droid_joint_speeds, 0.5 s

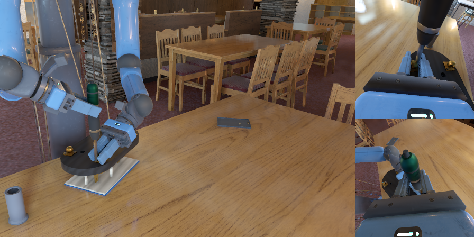R joints 12 14 100 63 -106 112, 525 -112 267, 10 85 -51, 99 -14 -5, 30. L joints -21 6 81 59 -49 109, 524 -109 122, 36 -84 -42, -92 -40 1, 23. Torso joints 724. Base. Camera 1291 -403 573, -74 55 -38, 58 81 3

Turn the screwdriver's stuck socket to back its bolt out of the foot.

[0.00, 0.00, -0.01, 0.00, 0.00, 0.00, 1.00, 0.00, 0.01, -0.01, 0.00, -0.01, 0.00, 0.57, 0.000, 0.000, 0.000, 0.000]
